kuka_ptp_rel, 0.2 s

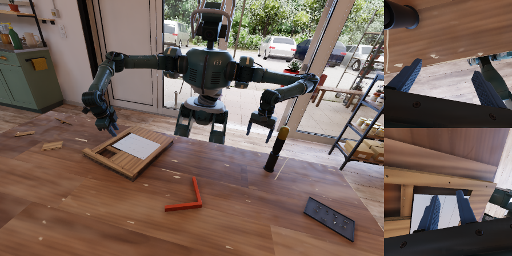R joints 95 49 -115 70 -68 91 93, 470 -362 83, -36 9 -93, -91 -25 33, 29. L joints 93 85 -102 133 -96 83 23, 311 327 108, 1 0 -100, -42 -91 0, 88. Torso joints 338. Base. Camera 1106 129 563, -85 -15 -51, -22 97 8

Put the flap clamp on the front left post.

R: PTP_REL {A1 0.21, A2 1.66, A3 -1.88, A4 -0.48, A5 1.81, A6 4.24, A7 11.69}
R: GRIP(25.8)
